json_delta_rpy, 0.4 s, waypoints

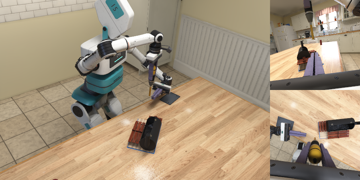R 434 -70 319, 0 0 -100, 0 -100 0, 36. L 431 8 115, 0 -100 1, -100 0 0, 3. Base. Camera 935 -1310 1094, -37 75 -55, 88 48 6

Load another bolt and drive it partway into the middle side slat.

{"right": {"position": {"x": -0.4, "y": 0.2, "z": 1.3}, "rotation": {"roll": 0.0, "pitch": 0.2, "yaw": 0.1}, "grip": 0.20}, "left": {"position": {"x": 0.3, "y": 4.6, "z": -1.7}, "rotation": {"roll": 3.9, "pitch": 0.0, "yaw": 0.0}, "grip": 0.04}}
